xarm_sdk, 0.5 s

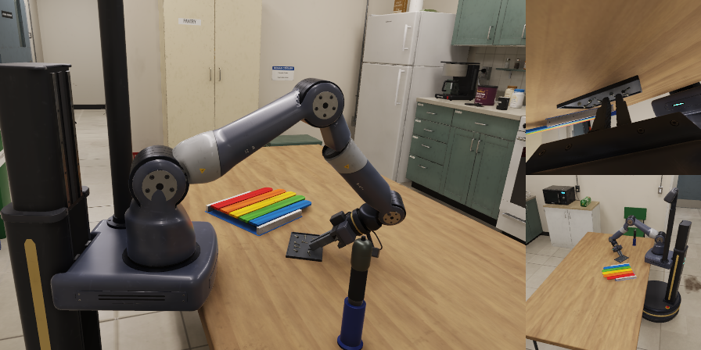R 435 187 25, -73 29 -62, -38 -93 1, 12. Base. Camera 234 -770 522, 5 95 -30, 100 -4 4
arm.set_servo_cartesian([434.6, 187.5, 24.6, 179.2, 52.0, -22.9])
arm.set_gripper_position(89)
base.move(0.0, 0.0, 0.0)

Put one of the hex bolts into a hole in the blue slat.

arm.set_servo_cartesian([434.6, 187.7, 18.5, 179.0, 52.1, -23.0])
arm.set_gripper_position(90)
base.move(0.1, 0.0, 0.0)
